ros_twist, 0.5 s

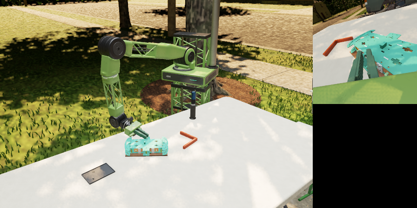R 731 80 817, 7 97 -23, 100 -8 -2, 11. Base. Camera 1859 820 1641, -78 -47 -41, -50 86 -2

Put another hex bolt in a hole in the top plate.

twist: {linear: {x: 0.002, y: -0.023, z: 0.015}, angular: {x: 0.00, y: -0.02, z: 0.02}}
gripper: {position: 0.011}
cmd_vel: {linear: {x: 0.000, y: 0.000}, angular: {z: 0.000}}
